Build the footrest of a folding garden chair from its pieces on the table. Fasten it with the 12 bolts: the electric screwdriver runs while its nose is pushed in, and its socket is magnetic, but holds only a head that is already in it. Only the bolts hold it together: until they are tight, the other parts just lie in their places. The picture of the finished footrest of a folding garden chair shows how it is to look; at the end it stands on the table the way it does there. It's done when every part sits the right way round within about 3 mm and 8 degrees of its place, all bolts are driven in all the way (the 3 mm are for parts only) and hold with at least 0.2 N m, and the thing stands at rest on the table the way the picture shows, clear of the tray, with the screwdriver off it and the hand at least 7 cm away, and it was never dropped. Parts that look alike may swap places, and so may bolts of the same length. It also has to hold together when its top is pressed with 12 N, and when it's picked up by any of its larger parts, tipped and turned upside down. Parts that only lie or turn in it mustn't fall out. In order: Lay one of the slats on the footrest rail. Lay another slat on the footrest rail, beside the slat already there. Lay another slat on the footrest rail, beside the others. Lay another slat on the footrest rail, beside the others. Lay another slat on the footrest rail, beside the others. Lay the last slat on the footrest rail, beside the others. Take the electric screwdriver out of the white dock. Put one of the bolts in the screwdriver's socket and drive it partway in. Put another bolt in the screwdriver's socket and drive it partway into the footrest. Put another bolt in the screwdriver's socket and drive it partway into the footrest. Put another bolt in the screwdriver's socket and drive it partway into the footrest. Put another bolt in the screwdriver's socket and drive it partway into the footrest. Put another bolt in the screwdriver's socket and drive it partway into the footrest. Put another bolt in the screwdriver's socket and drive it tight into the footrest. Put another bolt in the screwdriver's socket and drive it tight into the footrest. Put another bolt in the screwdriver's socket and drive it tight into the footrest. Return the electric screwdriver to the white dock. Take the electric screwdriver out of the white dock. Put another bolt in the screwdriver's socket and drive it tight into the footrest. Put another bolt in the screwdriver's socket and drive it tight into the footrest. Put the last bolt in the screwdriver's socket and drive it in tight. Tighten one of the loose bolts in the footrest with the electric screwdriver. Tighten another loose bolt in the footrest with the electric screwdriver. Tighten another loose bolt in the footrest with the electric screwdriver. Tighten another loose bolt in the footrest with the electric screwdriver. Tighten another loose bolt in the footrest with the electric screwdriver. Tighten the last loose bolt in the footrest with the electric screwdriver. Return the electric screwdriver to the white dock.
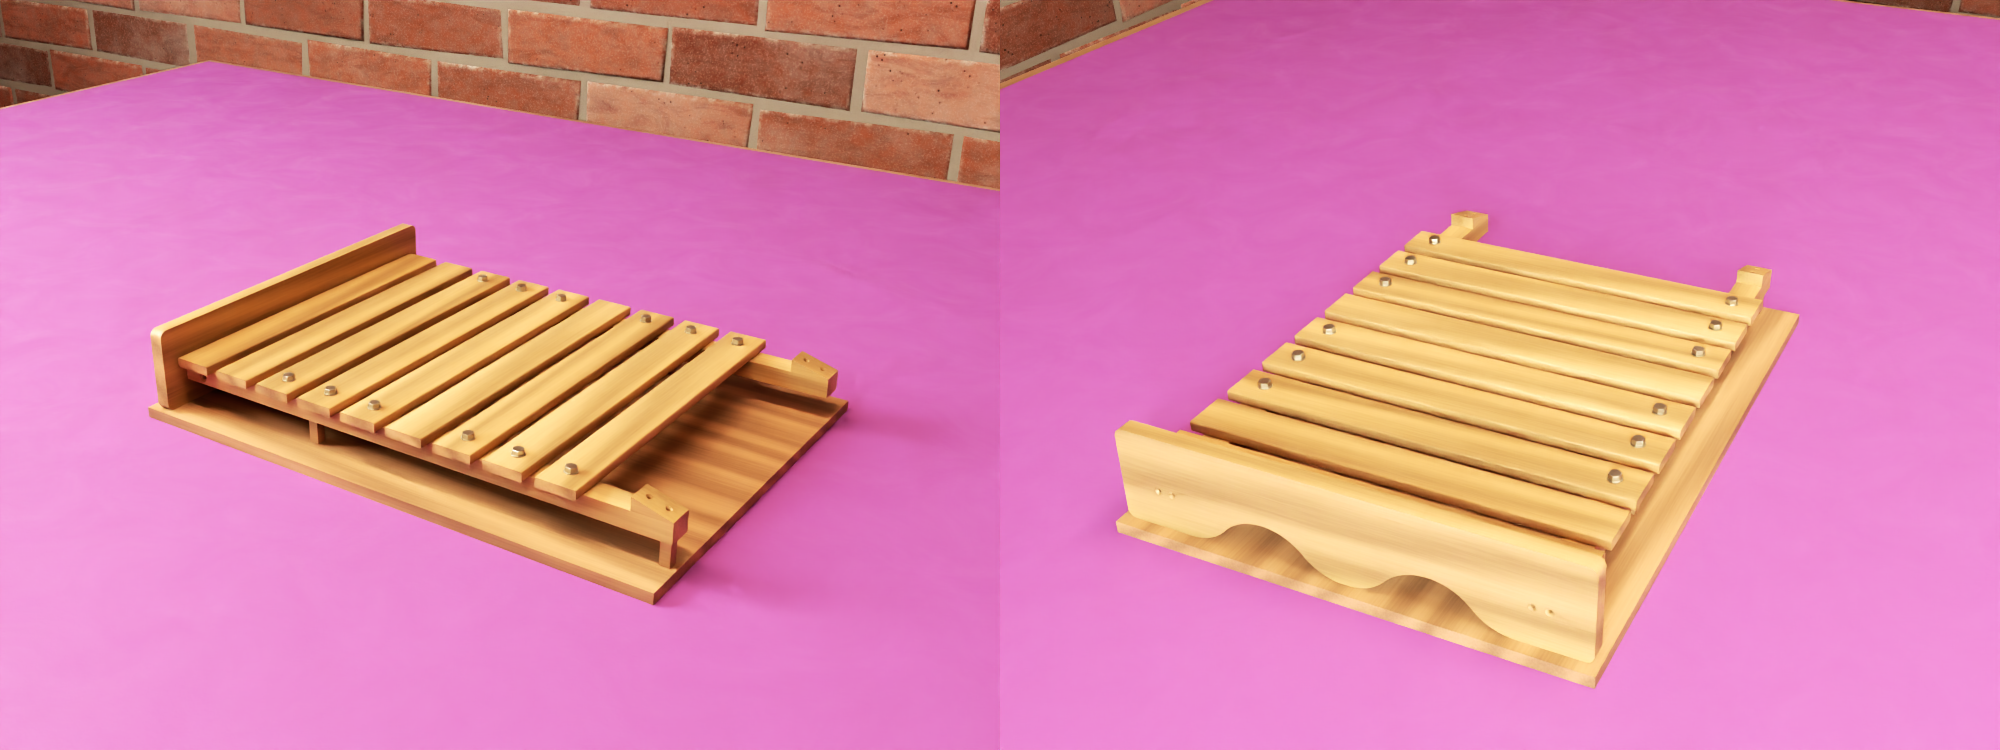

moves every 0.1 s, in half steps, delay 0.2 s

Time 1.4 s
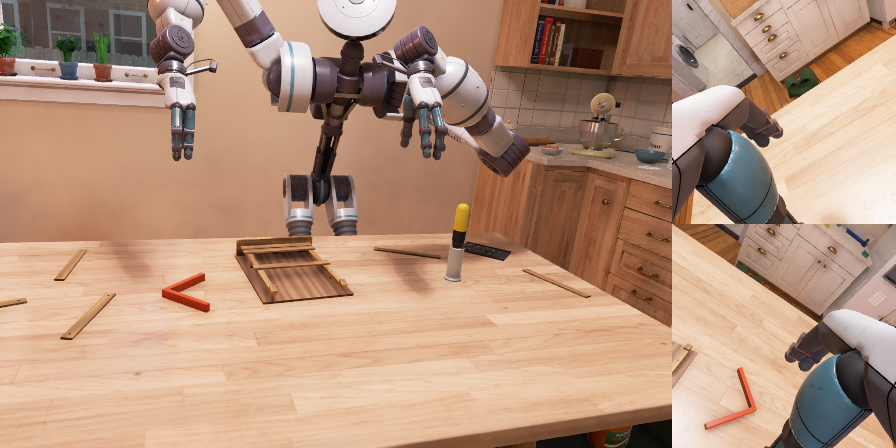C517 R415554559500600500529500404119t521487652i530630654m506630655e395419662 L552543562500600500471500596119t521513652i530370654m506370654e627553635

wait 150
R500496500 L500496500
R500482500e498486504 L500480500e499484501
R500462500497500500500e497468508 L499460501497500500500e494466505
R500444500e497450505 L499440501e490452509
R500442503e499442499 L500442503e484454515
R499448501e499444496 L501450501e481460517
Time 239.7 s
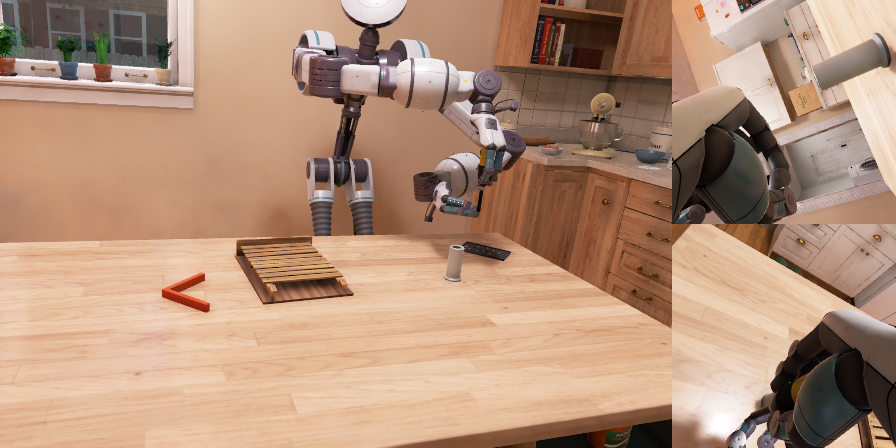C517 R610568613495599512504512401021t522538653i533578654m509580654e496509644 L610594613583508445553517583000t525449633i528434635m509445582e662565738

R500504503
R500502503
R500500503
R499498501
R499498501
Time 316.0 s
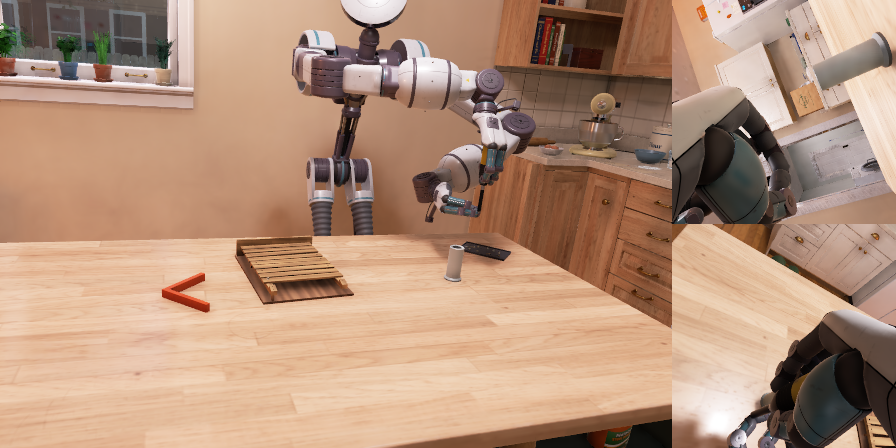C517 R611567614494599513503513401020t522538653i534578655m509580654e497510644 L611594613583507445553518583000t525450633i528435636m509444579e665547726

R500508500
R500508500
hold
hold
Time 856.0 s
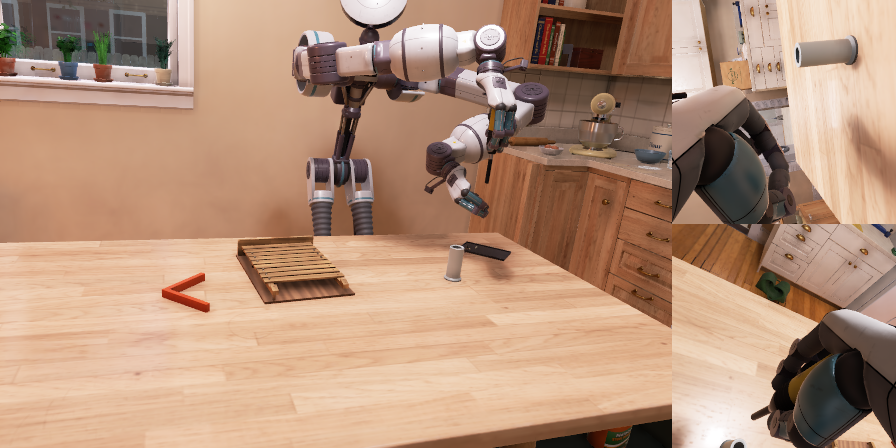C517 R604540585498599510504510401022t522539653i533581654m509581654e495500643 L622598625578557474529503596000t524449633i528436634m509444578e674519725

L531504532518488535500
L532504533516488536500e534482556
L535508536513488536500
L535510539510488539500
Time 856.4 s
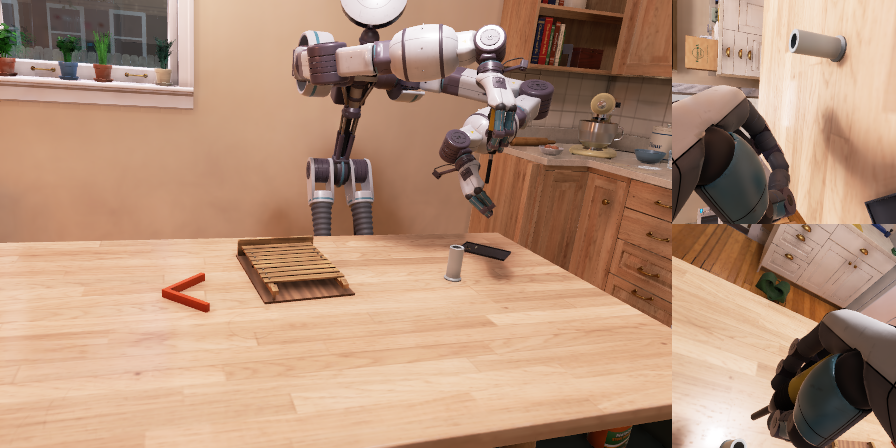C517 R604540585498599510504510401022t522539653i534580654m509581654e495500643 L627600632564576489522496598000t524449633i528436634m509444578e681516736

L533512540510490539500
L536512540508490539500
L537512539505490539500e527490578
L536514538501488540500
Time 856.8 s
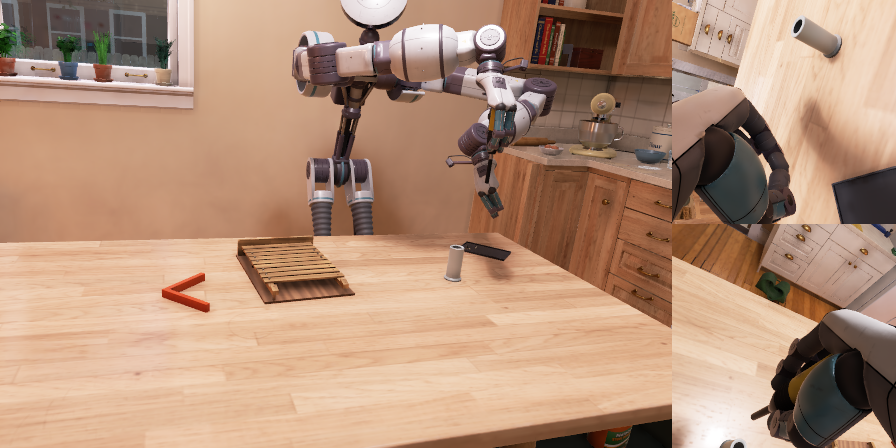C517 R604540585498599510504510401022t522539653i534580654m509581654e495501643 L633602640543590500516493599000t524449633i528436634m509444578e687515750

L530516537499488541500
L528526537496490541500
L529528533494490538500
Rm500488495 L524530524493492528500
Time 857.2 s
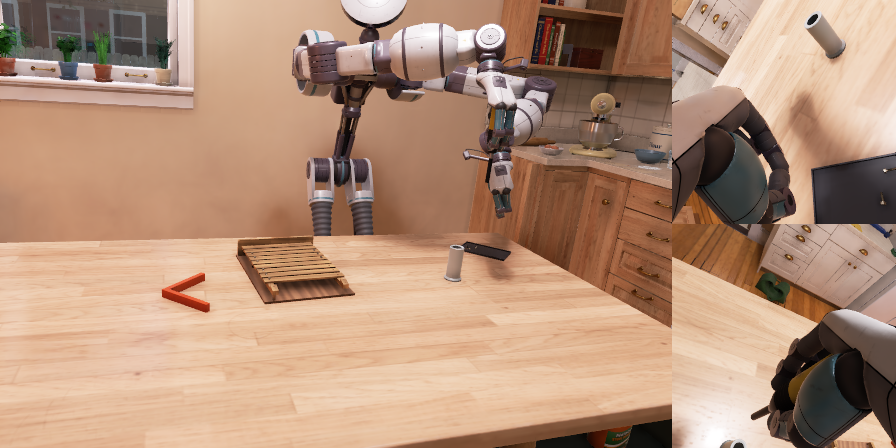C517 R604541585498599510504511401022t522539653i534580654m509581654e495500644 L638606647517598503509495599000t524449633i528436634m509444578e692515765

L514530519495496515500
L505520512498498507500
hold
hold
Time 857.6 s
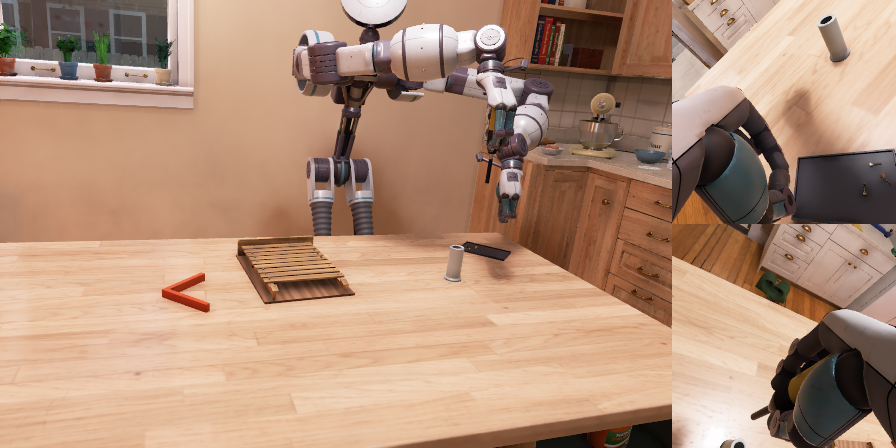C517 R604540585498599510504510401022t522539653i534580654m509581654e495500644 L642611652501600500506500600000t524449633i528436634m509444578e693517773

hold
hold
hold
hold
hold
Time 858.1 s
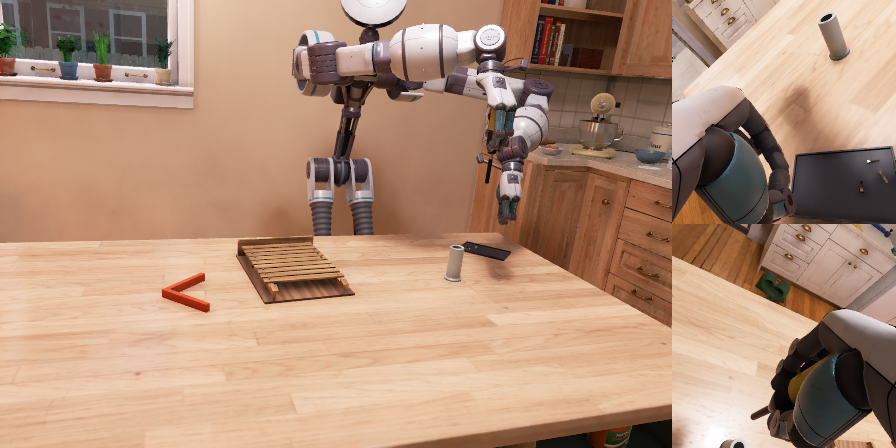C517 R604540585498599510504510401022t522539653i534580654m509581654e495500644 L642612652500600500505500600000t524449633i528436634m509444578e693517774

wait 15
Rt502522492
hold
hold
hold
hold
hold
hold
hold
hold
hold
hold
hold
hold
Rt502522493
hold
L499498501500498500500
L497492503503492500500
L491490505505484503500
L487496506508474503500e498500486
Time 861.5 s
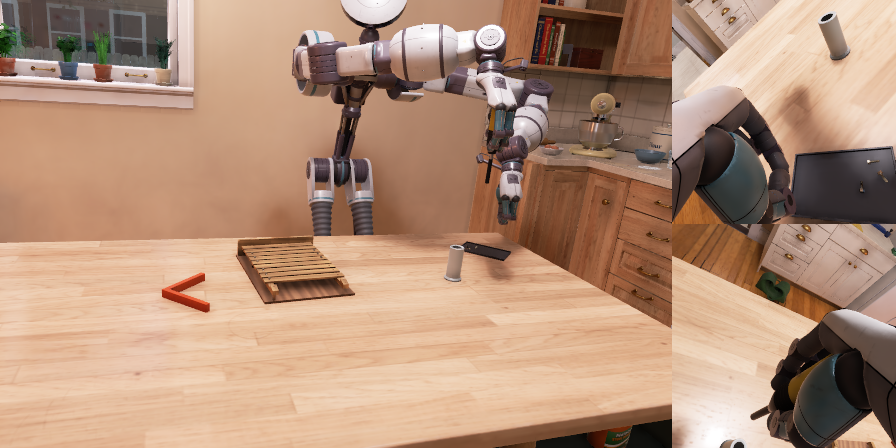C517 R604540585498599510504510401022t522539652i534580654m509581654e495500644 L642611652500600501503499600000t524449633i528436634m509444578e693517774

L484506509508466503500
L483512507505462503500
L481516512504460504500
L479518513503460503500
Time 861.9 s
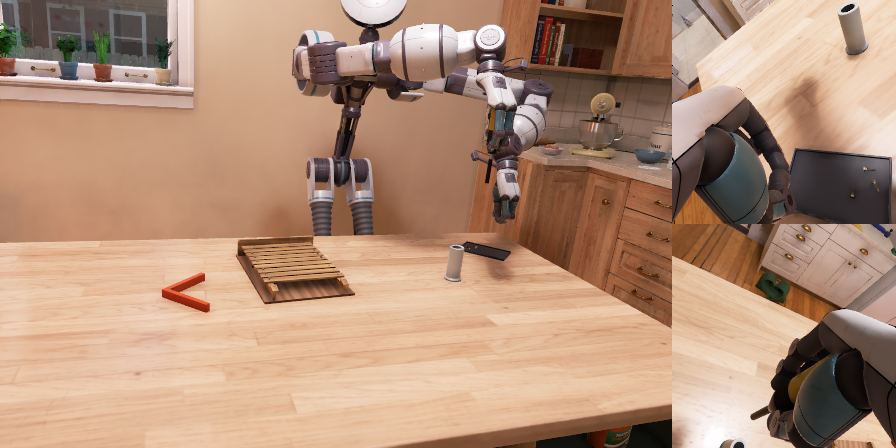C517 R604540585498599510504510401022t522539652i534580654m509581654e495500644 L638612654496600505481494598000t524449633i528436634m509444578e693518771

L479522516500462503500e495520483
L479522516497462503500
L482524516496462501500
L482524513493462501500
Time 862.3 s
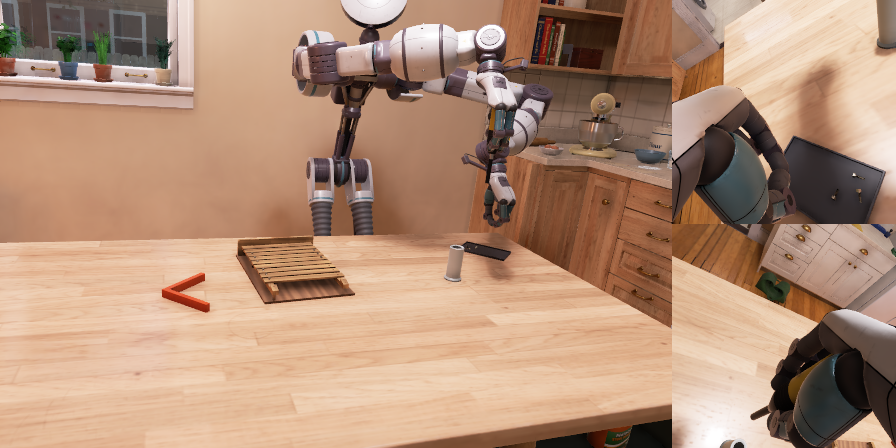C517 R604541585498599511504511401022t522539652i534580654m509581654e495501643 L634616657492600504456493589000t524449633i528436634m509444578e692522768

L482526513493462501500
L482526513491462502500
L484524512490462501500e488528481
L485526510489462502500
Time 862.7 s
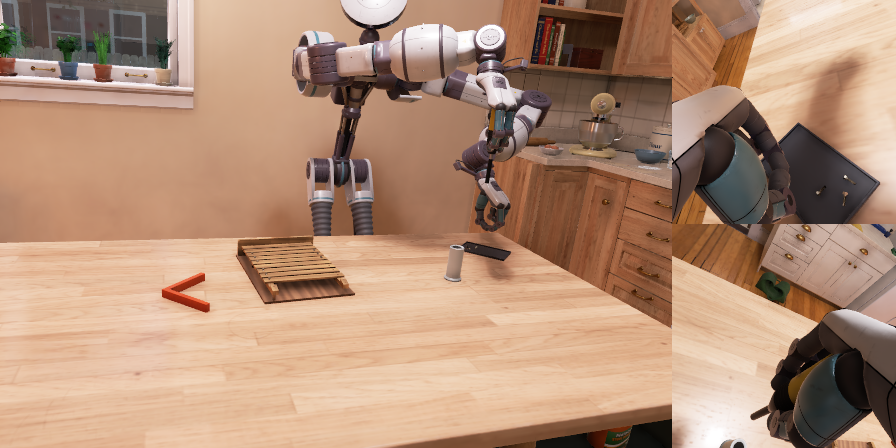C517 R604540585498599510504510401022t522539652i534580654m509581654e495501643 L631621659490599496433496574000t524449633i528436634m509444578e690529766

L487524509489466502500
L491528508493476501500
L493520504496486498500
L497512500499494499500
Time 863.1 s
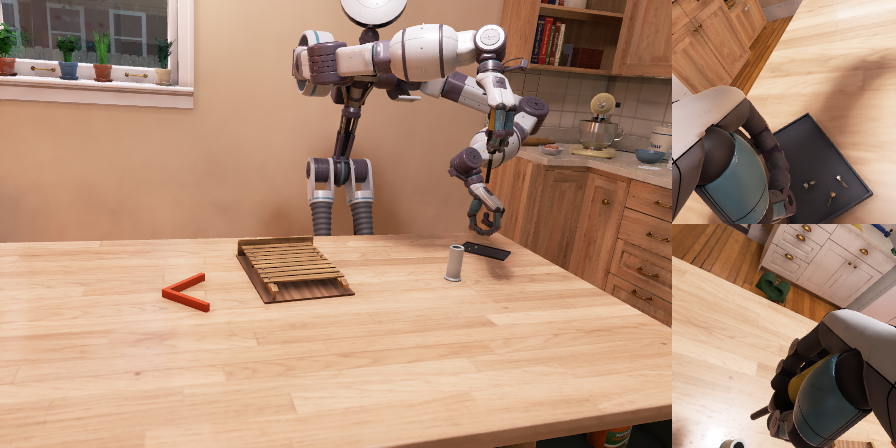C517 R604540585498599510504511401022t522539652i534580654m509581654e495500644 L629626661490599487418499557000t524449633i528436634m509444578e687535763

L499504501
Rt503522493
hold
hold
